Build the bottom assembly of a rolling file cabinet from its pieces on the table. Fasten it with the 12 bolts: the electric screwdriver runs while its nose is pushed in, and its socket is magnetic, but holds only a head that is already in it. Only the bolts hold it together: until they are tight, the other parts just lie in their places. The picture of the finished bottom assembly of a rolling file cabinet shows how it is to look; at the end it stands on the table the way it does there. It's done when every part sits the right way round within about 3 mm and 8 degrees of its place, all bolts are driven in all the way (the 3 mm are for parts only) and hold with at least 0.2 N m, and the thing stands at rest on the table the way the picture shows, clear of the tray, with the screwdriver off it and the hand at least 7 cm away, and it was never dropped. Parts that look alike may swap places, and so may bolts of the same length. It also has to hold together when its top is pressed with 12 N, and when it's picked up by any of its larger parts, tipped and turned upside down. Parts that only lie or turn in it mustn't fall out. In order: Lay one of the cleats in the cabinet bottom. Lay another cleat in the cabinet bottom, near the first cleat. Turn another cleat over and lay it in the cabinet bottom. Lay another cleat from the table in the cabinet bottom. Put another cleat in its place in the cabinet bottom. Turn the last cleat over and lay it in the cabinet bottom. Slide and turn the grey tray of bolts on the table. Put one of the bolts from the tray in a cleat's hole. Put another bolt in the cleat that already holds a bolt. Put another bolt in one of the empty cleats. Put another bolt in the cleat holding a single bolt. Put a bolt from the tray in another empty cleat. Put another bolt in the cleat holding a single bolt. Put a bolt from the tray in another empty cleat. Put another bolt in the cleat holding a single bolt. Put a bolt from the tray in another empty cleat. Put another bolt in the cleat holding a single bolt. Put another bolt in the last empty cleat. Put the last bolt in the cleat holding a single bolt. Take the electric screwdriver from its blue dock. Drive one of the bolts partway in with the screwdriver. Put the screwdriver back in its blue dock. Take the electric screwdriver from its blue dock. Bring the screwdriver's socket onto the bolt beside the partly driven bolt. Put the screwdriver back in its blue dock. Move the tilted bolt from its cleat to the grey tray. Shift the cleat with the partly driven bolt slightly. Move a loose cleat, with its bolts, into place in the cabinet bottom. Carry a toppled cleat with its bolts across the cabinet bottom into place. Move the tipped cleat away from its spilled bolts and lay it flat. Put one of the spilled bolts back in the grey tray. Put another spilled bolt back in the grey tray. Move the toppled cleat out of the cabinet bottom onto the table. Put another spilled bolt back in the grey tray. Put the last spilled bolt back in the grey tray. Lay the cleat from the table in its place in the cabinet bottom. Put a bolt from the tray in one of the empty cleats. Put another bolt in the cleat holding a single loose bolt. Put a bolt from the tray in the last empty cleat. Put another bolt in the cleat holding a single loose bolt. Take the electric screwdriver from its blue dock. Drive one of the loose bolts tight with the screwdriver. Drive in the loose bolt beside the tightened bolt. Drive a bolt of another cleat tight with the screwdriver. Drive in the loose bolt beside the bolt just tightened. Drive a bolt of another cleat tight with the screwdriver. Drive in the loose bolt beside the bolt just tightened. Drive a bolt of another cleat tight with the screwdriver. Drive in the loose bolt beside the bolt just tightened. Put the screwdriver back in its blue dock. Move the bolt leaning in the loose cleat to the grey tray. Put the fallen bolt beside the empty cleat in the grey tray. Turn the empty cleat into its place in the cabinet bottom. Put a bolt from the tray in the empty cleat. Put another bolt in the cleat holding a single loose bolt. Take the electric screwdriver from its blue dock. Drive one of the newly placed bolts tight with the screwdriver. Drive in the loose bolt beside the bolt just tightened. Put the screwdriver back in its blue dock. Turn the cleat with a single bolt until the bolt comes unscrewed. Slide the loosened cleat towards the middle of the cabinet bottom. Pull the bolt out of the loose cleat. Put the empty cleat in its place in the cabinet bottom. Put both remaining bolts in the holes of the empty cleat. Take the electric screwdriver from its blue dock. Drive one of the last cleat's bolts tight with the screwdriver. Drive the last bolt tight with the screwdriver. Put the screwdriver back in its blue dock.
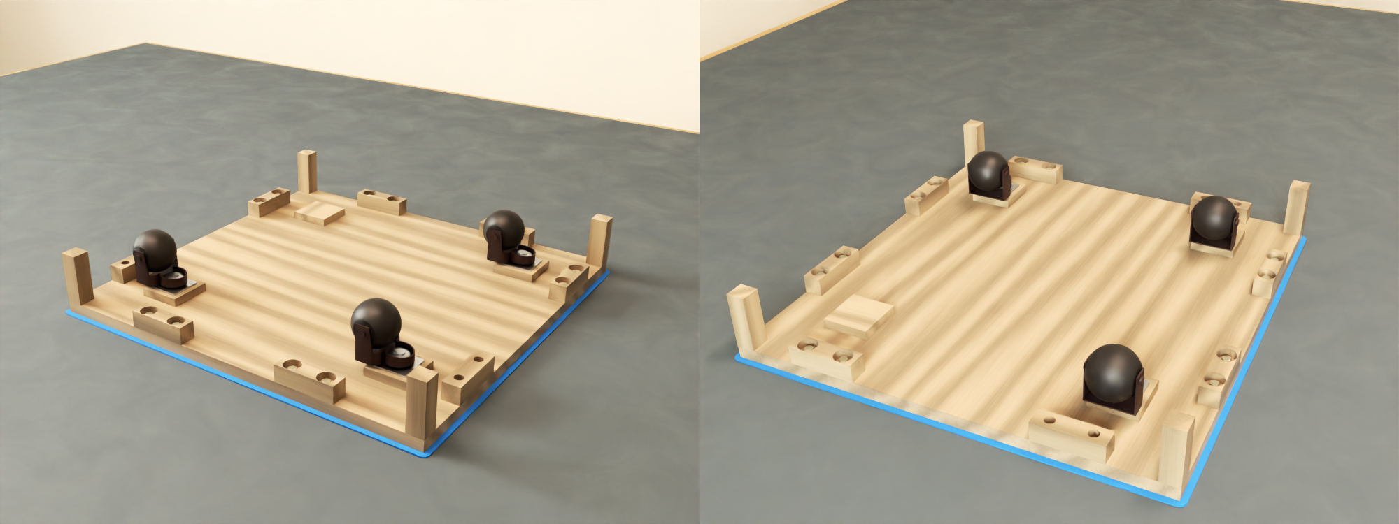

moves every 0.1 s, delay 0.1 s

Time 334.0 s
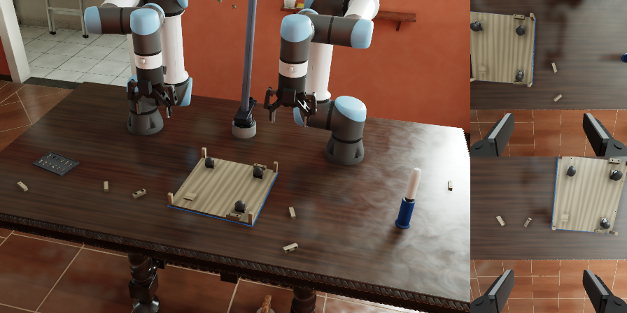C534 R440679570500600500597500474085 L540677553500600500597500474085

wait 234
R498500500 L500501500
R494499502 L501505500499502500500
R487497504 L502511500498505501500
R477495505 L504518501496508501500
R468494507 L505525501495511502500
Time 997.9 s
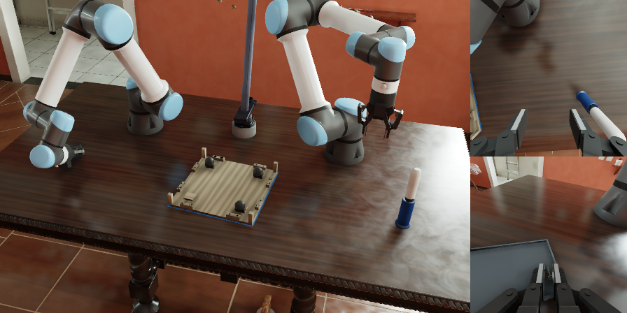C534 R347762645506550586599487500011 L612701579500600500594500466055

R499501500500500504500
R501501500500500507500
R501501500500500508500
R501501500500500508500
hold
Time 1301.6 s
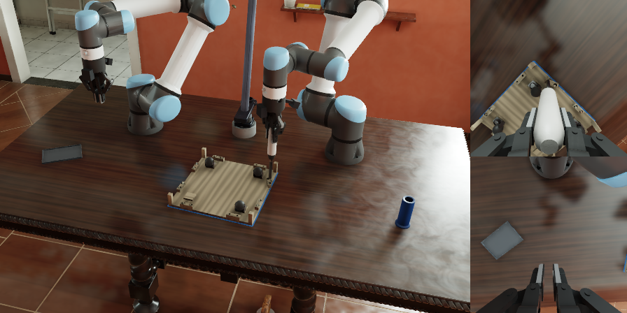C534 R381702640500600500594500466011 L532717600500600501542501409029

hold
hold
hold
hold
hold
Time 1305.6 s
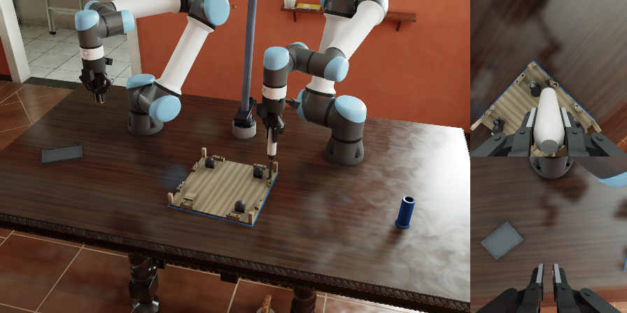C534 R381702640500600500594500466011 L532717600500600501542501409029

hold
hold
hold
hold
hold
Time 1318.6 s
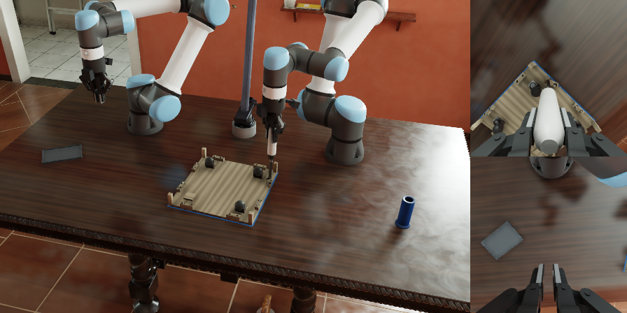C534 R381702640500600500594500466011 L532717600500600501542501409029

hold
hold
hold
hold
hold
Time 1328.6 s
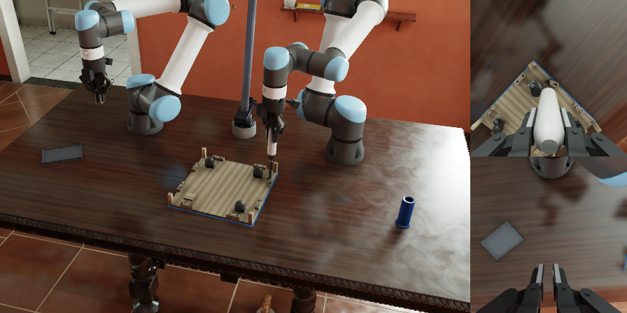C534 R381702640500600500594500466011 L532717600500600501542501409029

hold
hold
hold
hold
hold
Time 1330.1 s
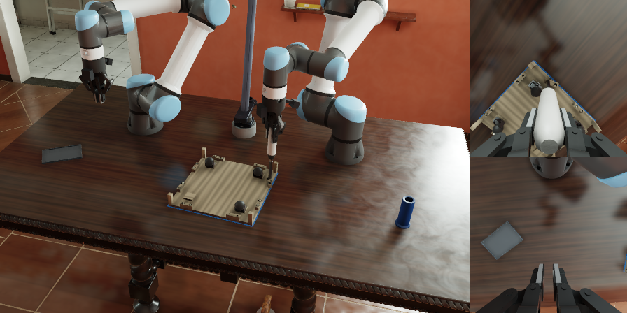C534 R381702640500600500594500466011 L532717600500600501542501409029

hold
hold
hold
hold
hold
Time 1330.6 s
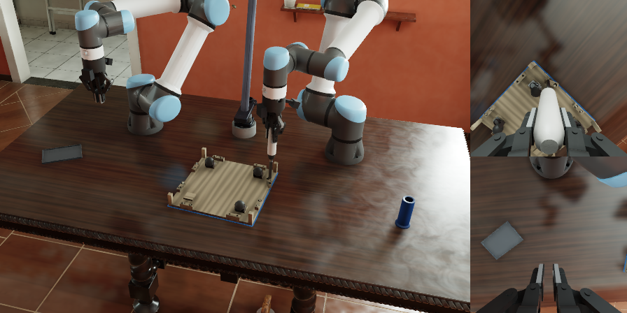C534 R381702640500600500594500466011 L532717600500600501542501409029

hold
hold
hold
hold
hold
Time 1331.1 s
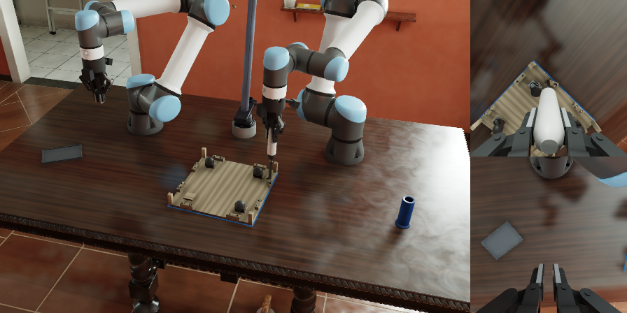C534 R381702640500600500594500466011 L532717600500600501542501409029

hold
hold
hold
hold
hold
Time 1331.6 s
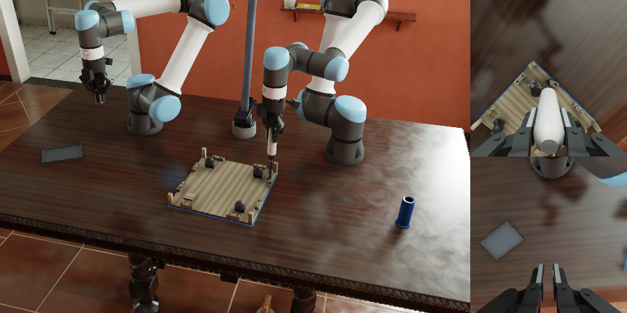C534 R381702640500600500594500466011 L532717600500600501542501409029

hold
hold
hold
hold
hold
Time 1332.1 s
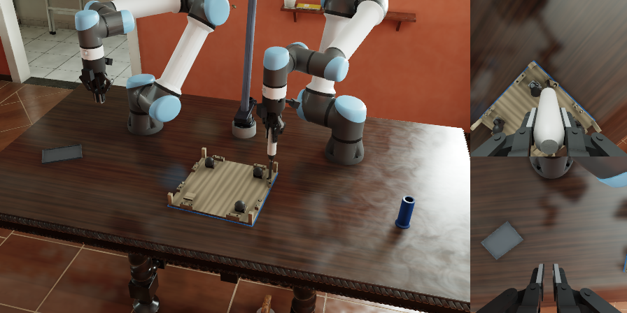C534 R381702640500600500594500466011 L532717600500600501542501409029

hold
hold
hold
hold
hold
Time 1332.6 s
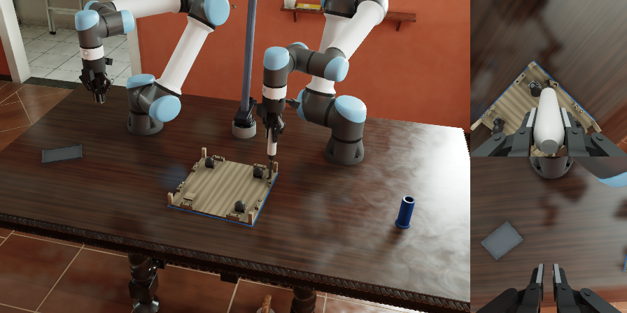C534 R381702640500600500594500466011 L532717600500600501542501409029

hold
hold
hold
hold
hold
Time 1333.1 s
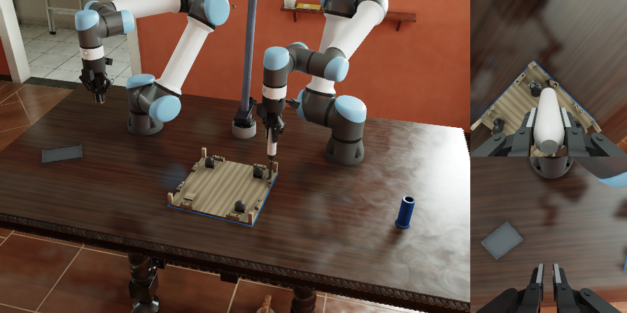C534 R381702640500600500594500466011 L532717600500600501542501409029

hold
hold
hold
hold
hold
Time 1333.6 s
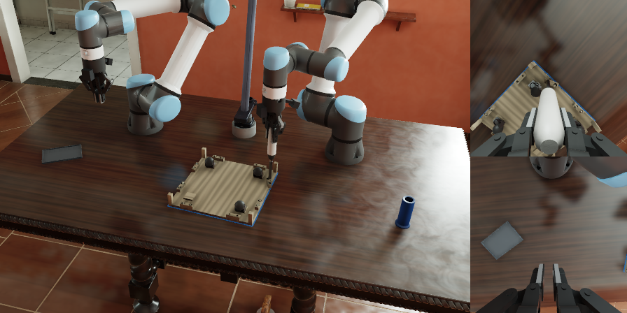C534 R381702640500600500594500466011 L532717600500600501542501409029

hold
hold
hold
hold
hold
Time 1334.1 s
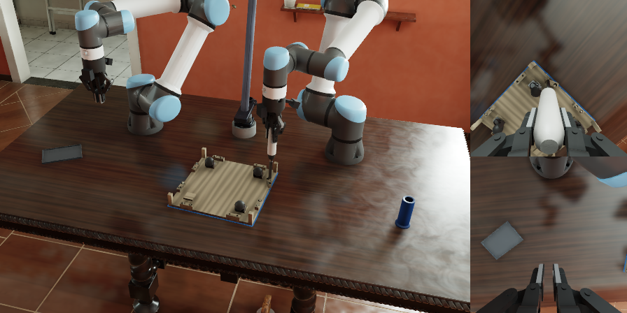C534 R381702640500600500594500466011 L532717600500600501542501409029

hold
hold
hold
hold
hold
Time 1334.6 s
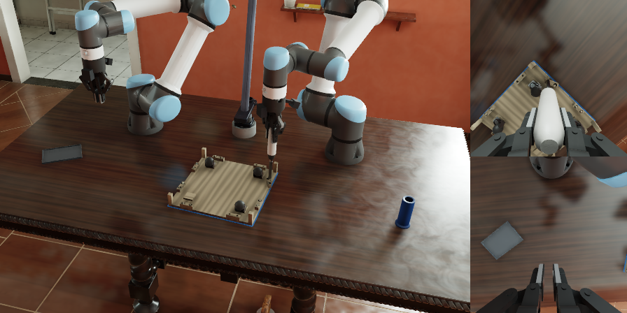C534 R381702640500600500594500466011 L532717600500600501542501409029

hold
hold
hold
hold
hold
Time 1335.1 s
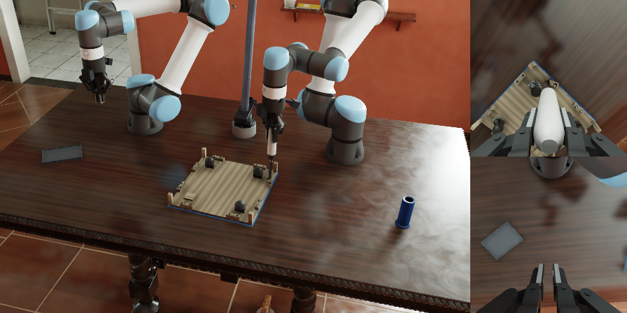C534 R381702640500600500594500466011 L532717600500600501542501409029

hold
hold
hold
hold
hold
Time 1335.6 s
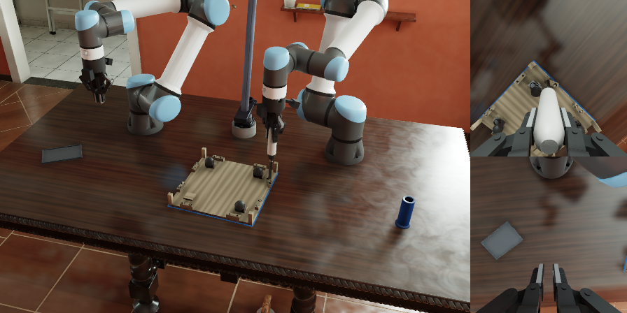C534 R381702640500600500594500466011 L532717600500600501542501409029

hold
hold
hold
hold
hold
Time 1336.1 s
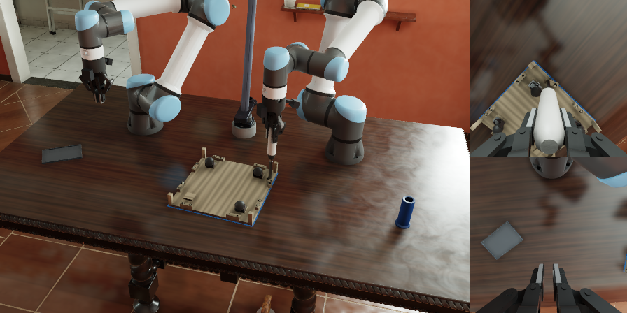C534 R381702640500600500594500466011 L532717600500600501542501409029

hold
hold
hold
hold
hold
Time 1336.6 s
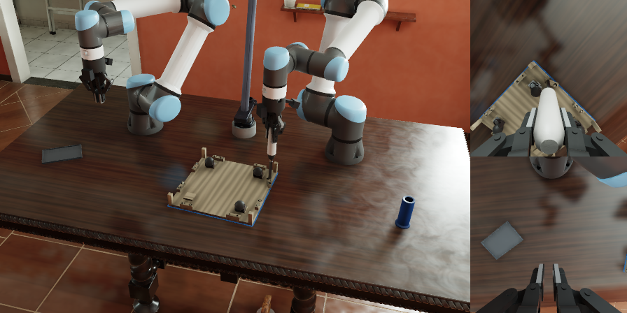C534 R381702640500600500594500466011 L532717600500600500542501409029

hold
hold
hold
hold
hold
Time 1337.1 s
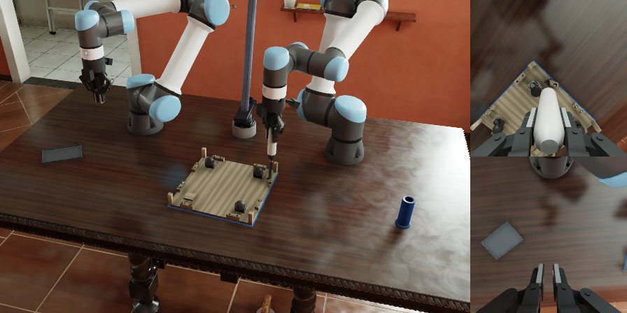C534 R381702640500600500594500466011 L532717600500600501542501409029

hold
hold
hold
hold
hold
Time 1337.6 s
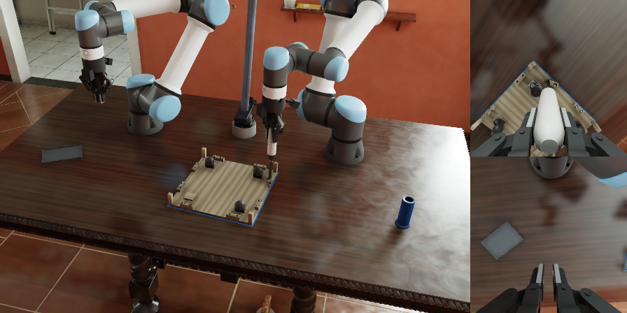C534 R381702640500600500594500466011 L532717600500600501542501409029

hold
hold
hold
hold
hold
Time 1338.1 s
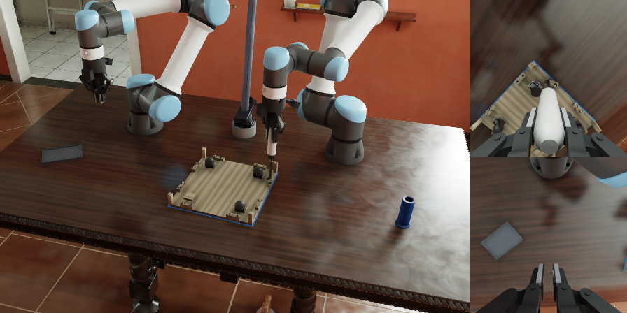C534 R381702640500600500594500466011 L532717600500600501542501409029

hold
hold
hold
hold
hold
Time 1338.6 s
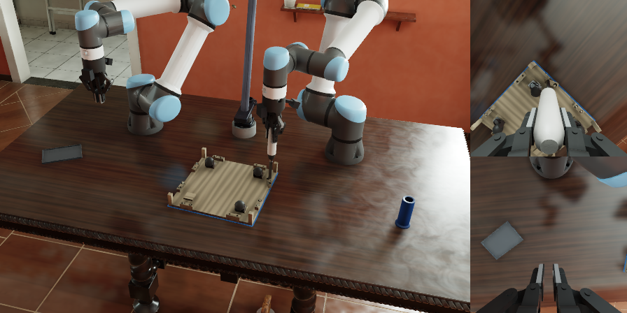C534 R381702640500600500594500466011 L532717600500600500542501409029

hold
hold
hold
hold
hold
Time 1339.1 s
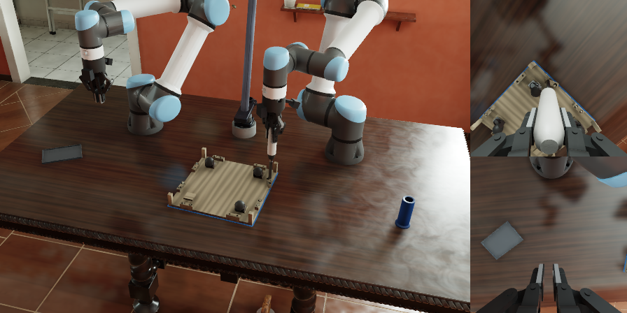C534 R381702640500600500594500466011 L532717600500600501542501409029

hold
hold
hold
hold
hold
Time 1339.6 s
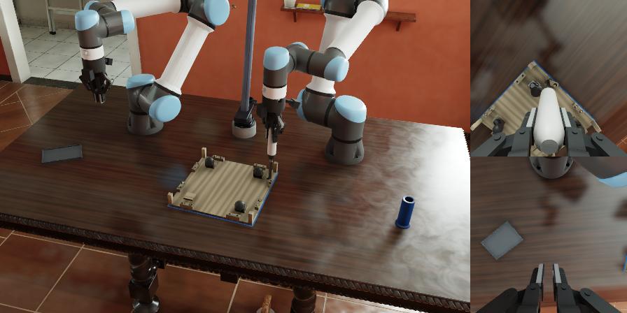C534 R381702640500600500594500466011 L532717600500600501542501409029

hold
hold
hold
hold
hold
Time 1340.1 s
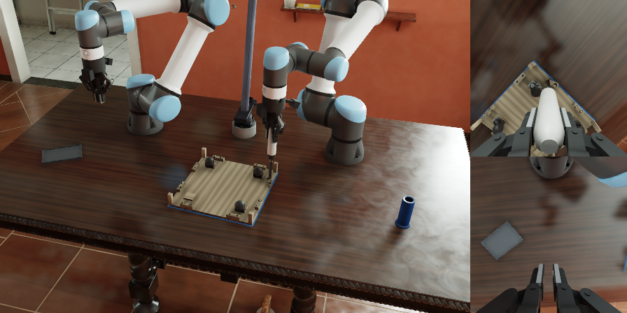C534 R381702640500600500594500466011 L532717600500600500542501409029

hold
hold
hold
hold
hold
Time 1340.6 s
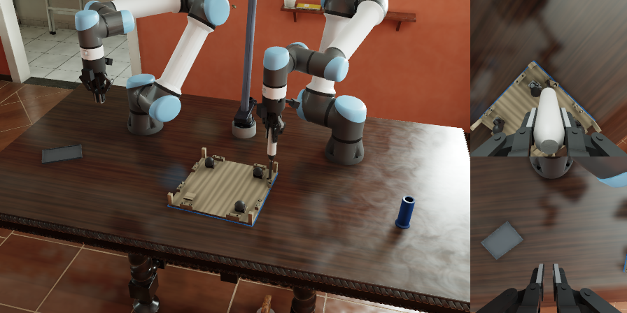C534 R381702640500600500594500466011 L532717600500600500542500409029

hold
hold
hold
hold
hold
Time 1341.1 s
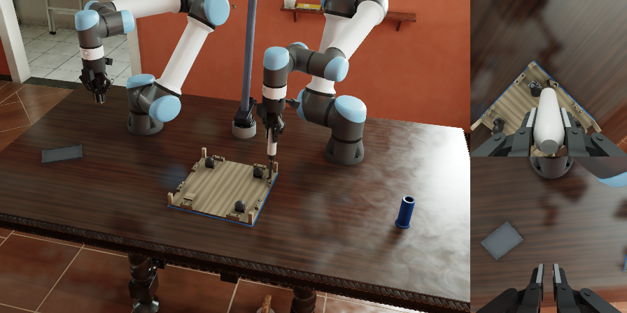C534 R381702640500600500594500466011 L532717600500600500542501409029

hold
hold
hold
hold
hold
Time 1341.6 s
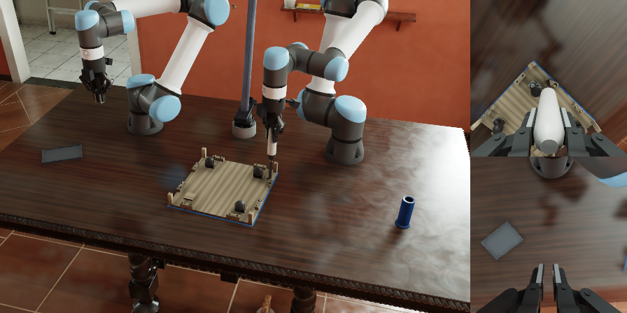C534 R381702640500600500594500466011 L532717600500600501542501409029

hold
hold
hold
hold
hold
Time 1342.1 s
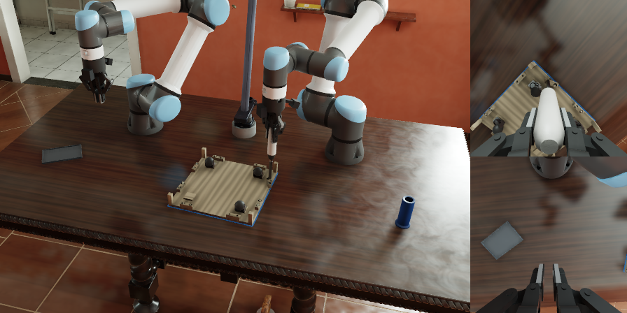C534 R381702640500600500594500466011 L532717600500600501542501409029

R501500499500499500500
R503500497499497500500
R506500494499494500500
R511500490498491501500
R517500487497488501500
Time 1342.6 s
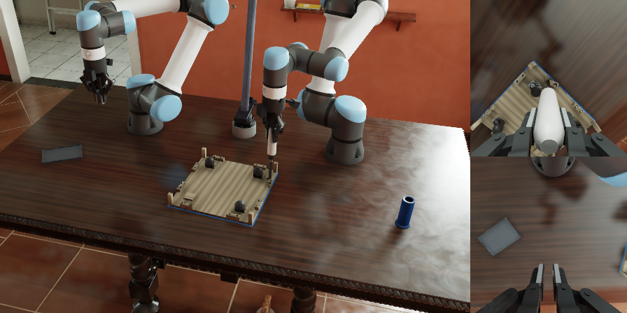C534 R384702637499600498596500474011 L532717600500600501542501409029

R522499484497485501500
R523500481496483500500
R524501480495482500500
R524502480495482500540
R526502479496481499540
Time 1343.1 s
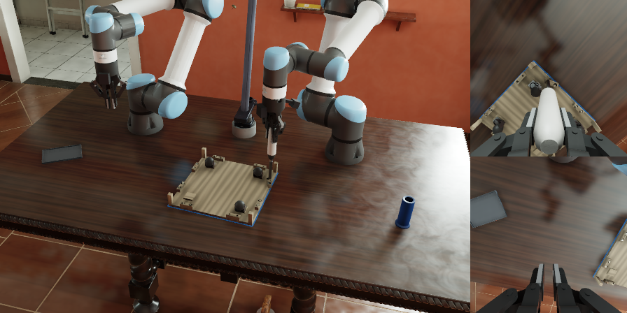C534 R396702627499600491600501505014 L532717600500600501542501409029

R526504480496481499540
R525506481495482499526
R525508481495482498500
R526509482496482498500
R526510483496482498500
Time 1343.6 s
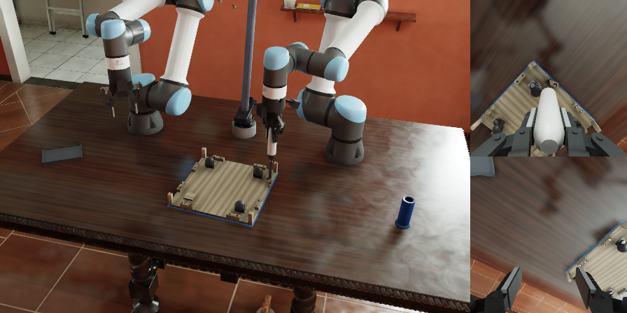C534 R410705617505599485592501538070 L532717600500600500542501409029

R526510484495482497500
R525510484496482497500
R525509483496481497500
R526509483496481497500
R526509483496482497500
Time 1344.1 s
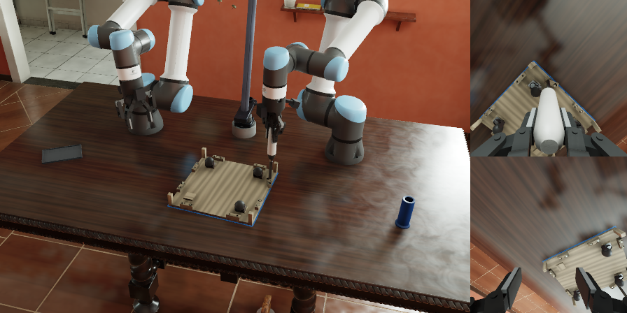C534 R424710608515597483573500568070 L532717600500600500542500409029

R526509483497482496500
R526509482497482496500
R526510483497482496500
R526510483497482496500
R526510483498482495500
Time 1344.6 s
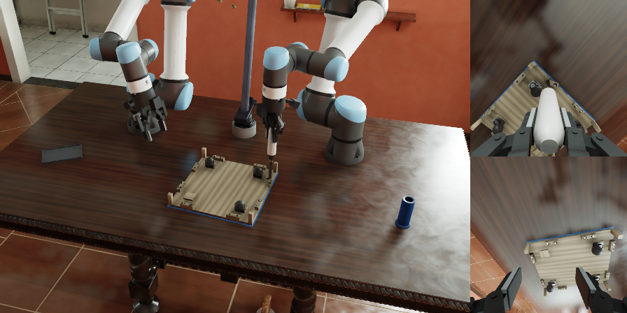C534 R438715598527595485546501589070 L532717600500600500542500409029

R526510484498482495500
R526510485498482495500
R526510487499482495500
R527510490499482495500
R529511493499482495500
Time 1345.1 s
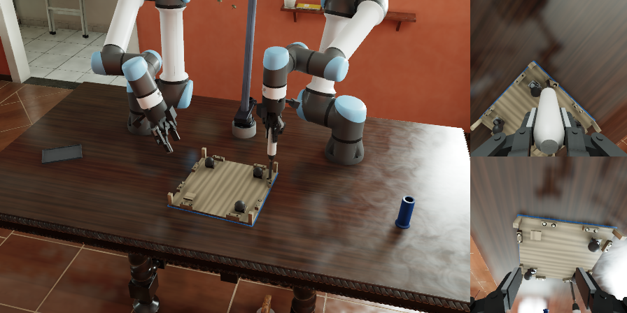C534 R453721591538592495514500599070 L532717600500600500542500409029

R529511496499482496500
R529511498500482495500
R529510499500482495500
R529510499500482495500
R529510498501482496500
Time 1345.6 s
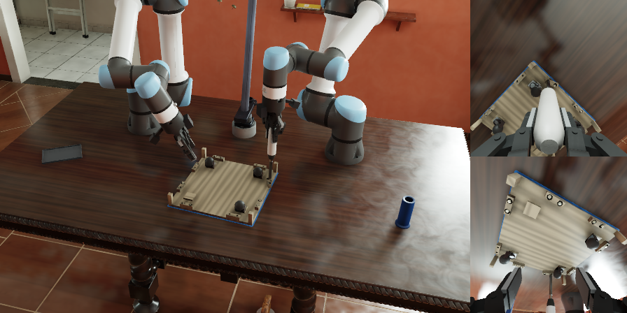C534 R468726589544590507483501599070 L532717600500600500542500409029

R530510497502481496500
R530510497502482496500
R529510497502482495500
R528511497502482495500
R529511498502482496500
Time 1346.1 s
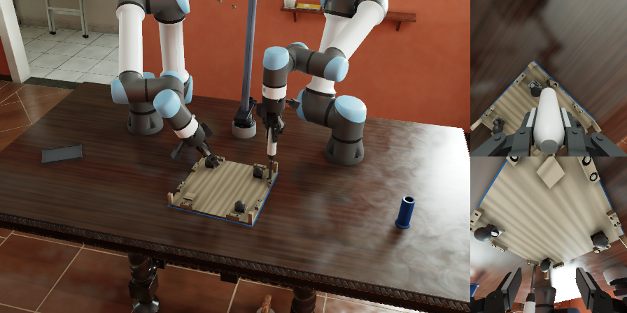C534 R485733588544585527447500585070 L532717600500600500542500409029

R529511498502483497500
R529511498503482497500
R529511498503482497500
R529510498503482497500
R529511498503482497500
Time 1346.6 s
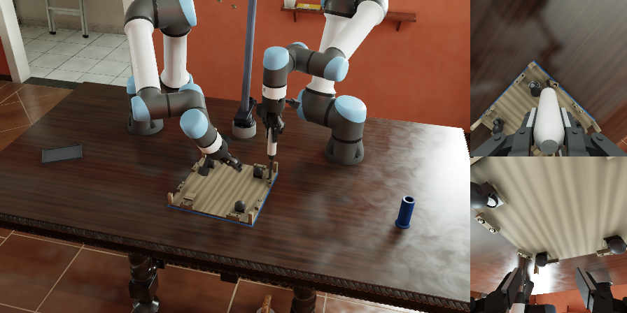C534 R501738587536582545421500562070 L532717600500600500542500409029

R528512499504482497500
R528514499504482497500
R528515500504482498500
R527515500504482499500
R527515501504482499500
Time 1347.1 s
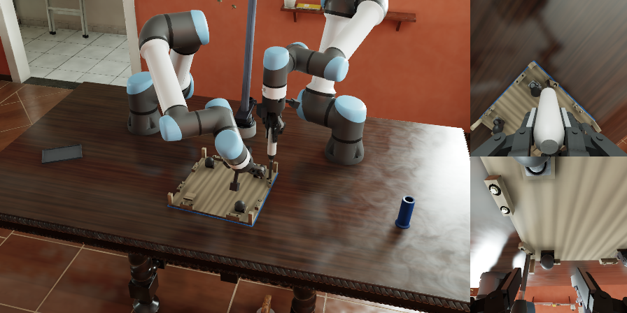C534 R515745586522577560406500535070 L532717600500600500542500409029

R527516500504482499500
R526516500504482499500
R524515500504484499500
R520513500503486500500
R516511500503489500500
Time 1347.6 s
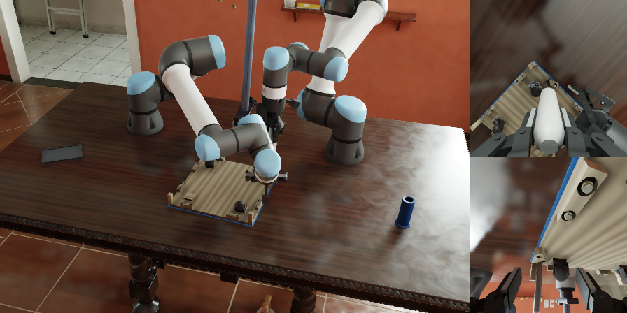C534 R530754586500572569400500501070 L532717600500600500542500409029

R511508500502493500500
R505504499501496500500
R503502500
hold
hold
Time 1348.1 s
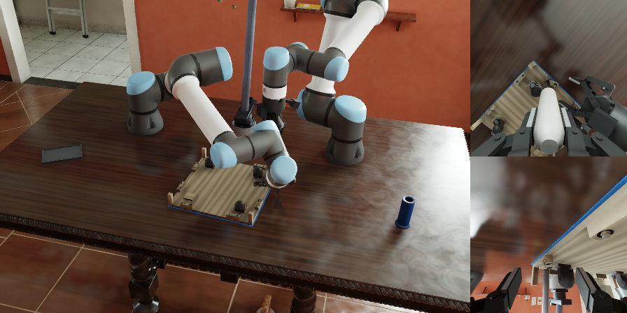C534 R533756586495571570400500493070 L532717600500600501542501409029

hold
hold
hold
hold
hold
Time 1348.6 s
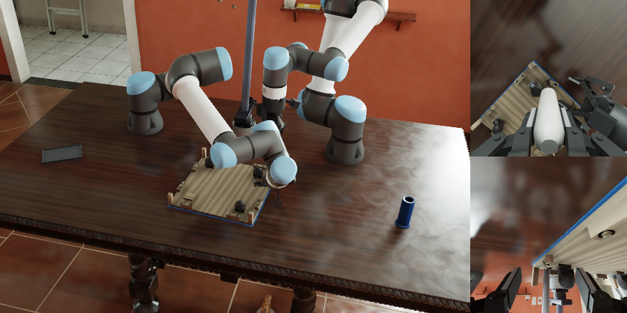C534 R533756586495571570400500493070 L532717600500600500542500409029

hold
hold
hold
hold
hold
